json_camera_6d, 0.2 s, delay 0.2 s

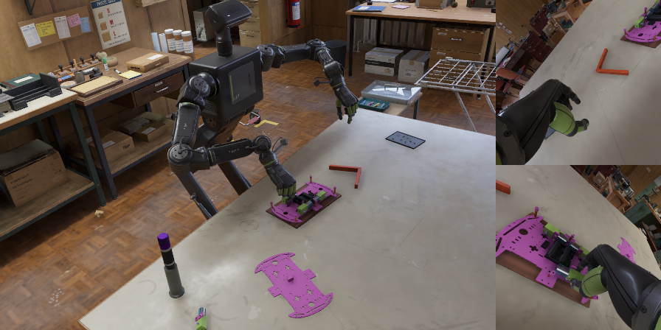R 148 120 1622, 10 84 53, 67 34 -66, 4, tips 16 33 124, 16 59 124, 6 45 63, -10 43 55, -21 42 51. L 427 -203 1897, 10 85 52, -51 -40 76, 22, tips 15 -21 124, 15 -73 126, 6 -44 74, -10 -40 66, -21 -39 60. Base. Camera 1759, -9 -85 -52
{"right": {"position": [0.148, 0.120, 1.622], "rotation": [0.740, -0.420, 0.526, 0.666, 0.344, -0.662], "gripper": 0.004, "thumb": [0.016, 0.033, 0.124], "index": [0.016, 0.059, 0.124], "middle": [0.006, 0.045, 0.063], "ring": [-0.010, 0.043, 0.055], "little": [-0.021, 0.042, 0.051]}, "left": {"position": [0.427, -0.203, 1.897], "rotation": [-0.853, 0.339, -0.397, -0.513, -0.404, 0.757], "gripper": 0.022, "thumb": [0.015, -0.021, 0.124], "index": [0.015, -0.073, 0.126], "middle": [0.006, -0.044, 0.074], "ring": [-0.010, -0.040, 0.066], "little": [-0.021, -0.039, 0.060]}, "base": [0.000, 0.000, 0.000]}

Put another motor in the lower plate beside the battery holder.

{"right": {"position": [0.149, 0.121, 1.620], "rotation": [0.739, -0.415, 0.531, 0.667, 0.342, -0.662], "gripper": 0.000, "thumb": [0.017, 0.043, 0.121], "index": [0.017, 0.049, 0.121], "middle": [0.006, 0.045, 0.063], "ring": [-0.010, 0.043, 0.056], "little": [-0.021, 0.042, 0.051]}, "left": {"position": [0.427, -0.203, 1.897], "rotation": [-0.853, 0.339, -0.397, -0.513, -0.404, 0.757], "gripper": 0.022, "thumb": [0.015, -0.021, 0.124], "index": [0.015, -0.073, 0.126], "middle": [0.006, -0.044, 0.074], "ring": [-0.010, -0.040, 0.066], "little": [-0.021, -0.039, 0.060]}, "base": [0.000, 0.000, 0.000]}
